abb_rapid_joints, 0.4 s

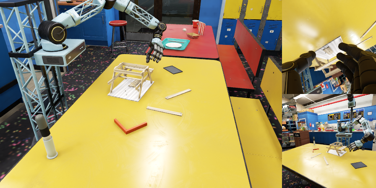R joints -58 68 -42 73 6 80 75, 682 292 124, -16 -68 -71, 68 -60 42, 58, tips 0 -50 176, 30 34 179, 0 32 178, -30 33 178. Torso joints 509. Base. Camera 826 -1326 729, -12 86 -49, 99 14 -1
MoveAbsJ [-58.1,67.6,-41.6,72.7,6.1,80.2,75.0], vmax, fine, tool0;
g_MoveTo 58.1;
Set_thumb [0.0,-49.7,176.5];
Set_index [30.3,33.7,178.6];
Set_middle [0.0,31.7,178.2];
Set_ring [-30.3,33.0,178.4];
Set_torso [509.4];
Set_base [0.0,0.0,0.0];

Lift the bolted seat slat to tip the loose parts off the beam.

MoveAbsJ [-64.1,74.4,-47.6,73.1,2.3,84.7,88.0], vmax, fine, tool0;
g_MoveTo 32.5;
Set_thumb [0.0,-31.7,176.5];
Set_index [30.3,22.4,178.6];
Set_middle [0.0,22.6,178.3];
Set_ring [-30.3,22.9,178.5];
Set_base [0.0,0.1,0.0];
